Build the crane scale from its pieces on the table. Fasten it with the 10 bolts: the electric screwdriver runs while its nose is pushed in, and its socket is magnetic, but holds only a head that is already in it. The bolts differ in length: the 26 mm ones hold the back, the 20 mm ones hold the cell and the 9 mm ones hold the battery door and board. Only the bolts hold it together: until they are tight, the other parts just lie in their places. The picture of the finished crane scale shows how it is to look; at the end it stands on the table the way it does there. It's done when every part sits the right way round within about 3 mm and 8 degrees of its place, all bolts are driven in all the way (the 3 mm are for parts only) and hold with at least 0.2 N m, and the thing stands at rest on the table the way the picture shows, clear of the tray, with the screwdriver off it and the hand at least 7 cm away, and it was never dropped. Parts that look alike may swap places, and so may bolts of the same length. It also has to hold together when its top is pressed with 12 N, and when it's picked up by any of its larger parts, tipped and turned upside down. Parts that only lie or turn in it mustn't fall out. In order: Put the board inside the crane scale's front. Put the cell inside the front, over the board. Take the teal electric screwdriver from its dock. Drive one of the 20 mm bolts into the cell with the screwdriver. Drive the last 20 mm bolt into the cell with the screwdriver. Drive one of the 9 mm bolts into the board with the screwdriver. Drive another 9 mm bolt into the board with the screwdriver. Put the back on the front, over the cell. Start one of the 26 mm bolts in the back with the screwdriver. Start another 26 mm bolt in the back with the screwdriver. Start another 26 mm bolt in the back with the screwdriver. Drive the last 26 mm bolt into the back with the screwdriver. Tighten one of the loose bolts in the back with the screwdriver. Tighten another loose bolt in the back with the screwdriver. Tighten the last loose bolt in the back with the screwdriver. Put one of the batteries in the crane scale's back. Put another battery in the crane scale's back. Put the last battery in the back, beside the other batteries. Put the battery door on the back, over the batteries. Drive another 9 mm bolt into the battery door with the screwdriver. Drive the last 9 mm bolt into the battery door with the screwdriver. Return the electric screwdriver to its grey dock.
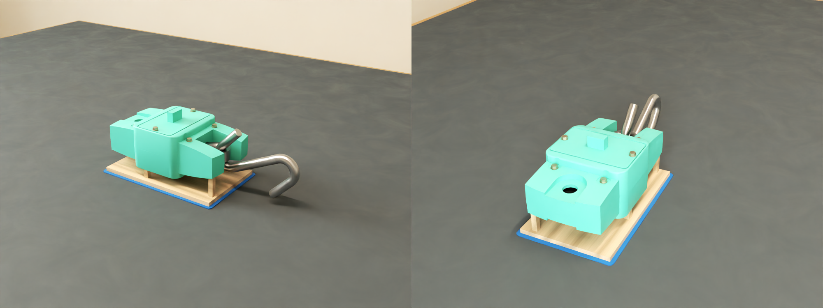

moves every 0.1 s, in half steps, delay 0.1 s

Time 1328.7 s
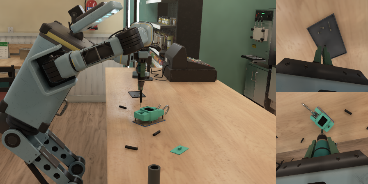C515 R508581639501600503509503400037e493529562 L510636778500600493411503546007e433572776

R498506498498500500500 L499508514508506501500
R500502502
L500500500
hold
R498498500
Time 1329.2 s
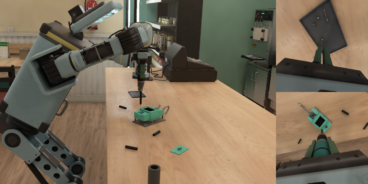C515 R508582638501600501509501400037e493529562 L509638783500600501414500550007e433572776

hold
hold
hold
hold
hold
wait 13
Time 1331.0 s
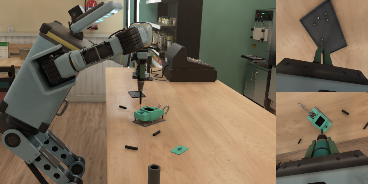C515 R508582638501600501509501400037e493529562 L509638783500600501414500550007e433572776

hold
hold
hold
hold
hold
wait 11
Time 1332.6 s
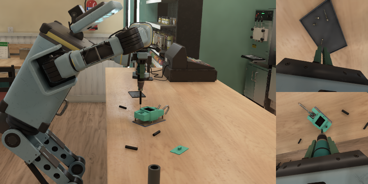C515 R508582638501600501509501400037e493529562 L509638783500600501414500550007e433572776

hold
hold
hold
hold
hold
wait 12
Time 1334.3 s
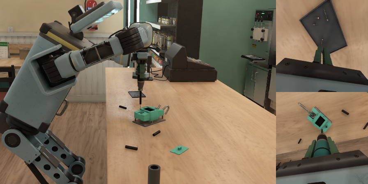C515 R508582638501600501509501400037e493529562 L509638783500600501414500550007e433572776

hold
hold
hold
hold
hold
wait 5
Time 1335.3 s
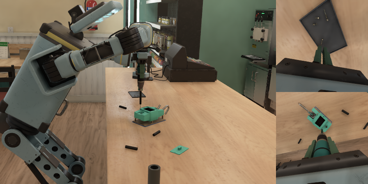C515 R508582638501600501509501400037e493529562 L509638783500600501414500550007e433572776

hold
hold
hold
hold
hold
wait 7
